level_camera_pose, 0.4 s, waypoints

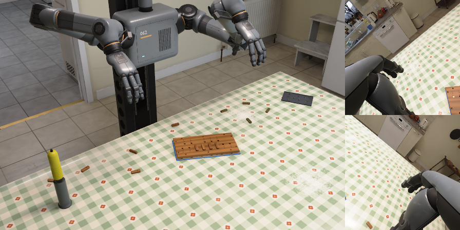R -159 604 1087, 0 100 0, 58 0 -81, 96, tips 17 -13 122, 29 106 123, 6 107 125, -18 107 121. L 272 576 1283, 0 100 0, -58 0 81, 96, tips 17 13 122, 29 -106 123, 6 -107 125, -18 -107 121. Base. Camera 950, -1 55 84, 100 2 0
R460651522500600500558500419096t500500500i500500500m500500500r500500500 L568644571500600500442500581096t500500500i500500500m500500500r500500500 B500500500

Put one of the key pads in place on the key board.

L568644571500600500442500581093m500530495r502525501 B500500501
